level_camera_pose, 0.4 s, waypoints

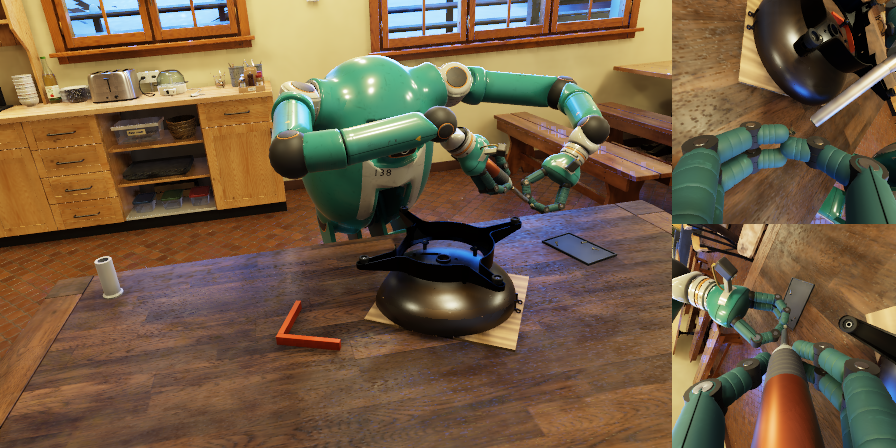R 349 384 1037, 68 66 32, -37 69 -63, 18, tips 0 -19 146, 12 16 146, -12 17 146. L 439 480 1081, -66 69 -29, -74 -56 37, 0, tips 0 6 128, 12 -4 130, -12 -4 129. Base. Camera 614, -3 41 91, 100 8 0
R587596509568566532463569437018t500500500i500500500m500500500 L610620520434569471426444537000t500500500i500500500m500500500 B500500500

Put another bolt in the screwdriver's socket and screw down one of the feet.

R588597509568566531463569437003t500519492i500488495m500483494 Lt500499499i500501499m500501499
